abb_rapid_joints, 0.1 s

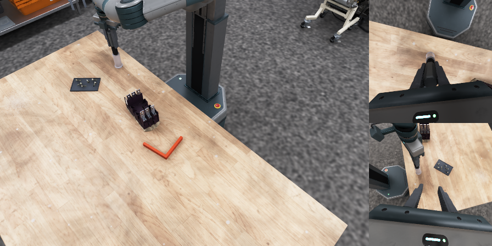R joints 88 84 -85 123 -72 67 -34, 478 -356 296, 17 47 -86, 94 -35 0, 50. L joints 90 -6 -105 99 88 -75 126, 443 -157 149, 0 1 -100, -36 93 1, 29. Torso joints 751. Base. Camera 1005 968 1083, -41 -42 -81, -72 70 0
T_ROB_R: MoveAbsJ [88.1,83.9,-85.2,123.0,-72.5,66.5,-33.8], vmax, fine, tool0;
T_ROB_R: g_MoveTo 50.4;
T_ROB_L: MoveAbsJ [90.1,-5.9,-105.2,98.9,87.8,-75.5,126.1], vmax, fine, tool0;
T_ROB_L: g_MoveTo 29.0;
Set_torso [751.1];
Set_base [0.0,0.0,0.0];

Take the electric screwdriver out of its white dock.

T_ROB_R: MoveAbsJ [88.0,82.0,-85.4,122.6,-73.9,66.8,-31.7], vmax, fine, tool0;
T_ROB_R: g_MoveTo 85.0;
T_ROB_L: MoveAbsJ [91.1,-5.6,-104.2,99.4,88.7,-76.0,126.1], vmax, fine, tool0;
T_ROB_L: g_MoveTo 0.2;
Set_base [0.0,0.1,0.0];
